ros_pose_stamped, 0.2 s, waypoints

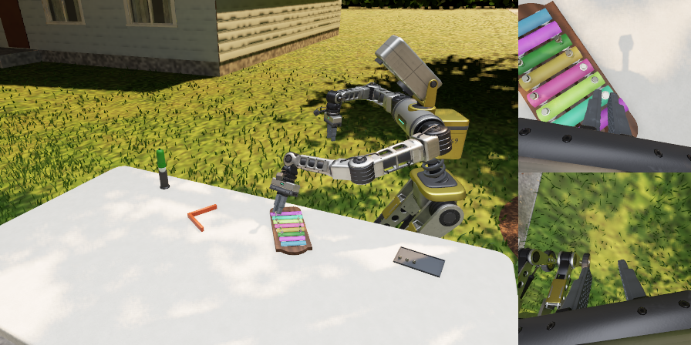R 348 -330 153, 1 0 -100, 31 -95 0, 40. L 617 230 49, 29 42 -86, 78 -63 -4, 11. Base. Camera 605 1526 835, 6 -90 -43, -100 -6 -2
right_pose: {position: {x: 0.3484, y: -0.3299, z: 0.1533}, orientation: {x: -0.988, y: -0.155, z: -0.003, w: 0.000}}
right_gripper: {position: 0.0400}
left_pose: {position: {x: 0.6175, y: 0.2303, z: 0.0491}, orientation: {x: -0.874, y: -0.409, z: -0.227, w: 0.132}}
left_gripper: {position: 0.0109}
base: {forward: 0.0000, left: 0.0000, turn_left: 0.000}

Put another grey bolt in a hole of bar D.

right_pose: {position: {x: 0.3492, y: -0.3304, z: 0.1530}, orientation: {x: -0.987, y: -0.161, z: -0.002, w: 0.000}}
left_pose: {position: {x: 0.6195, y: 0.2304, z: 0.0471}, orientation: {x: -0.874, y: -0.409, z: -0.227, w: 0.132}}
left_gripper: {position: 0.0083}
base: {forward: 0.0000, left: -0.0001, turn_left: 0.000}
